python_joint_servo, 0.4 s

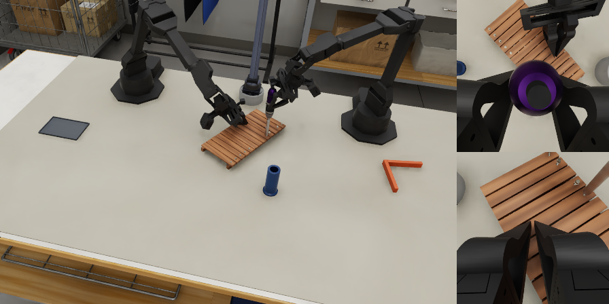R joints 60 25 102 53 44 -97, 204 8 35, -32 55 -77, 86 50 0, 4. L joints 61 -3 110 8 48 -19, 245 94 161, 12 -43 -90, -97 -26 0, 29. Camera 1261 138 887, -72 -12 -69, -21 98 4
right.servo_j([1.050, 0.444, 1.779, 0.929, 0.767, -1.693])
right.gripper.move(0.004)
left.servo_j([1.062, -0.052, 1.918, 0.146, 0.832, -0.326])
left.gripper.move(0.029)

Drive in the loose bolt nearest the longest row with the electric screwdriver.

left.gripper.move(0.025)
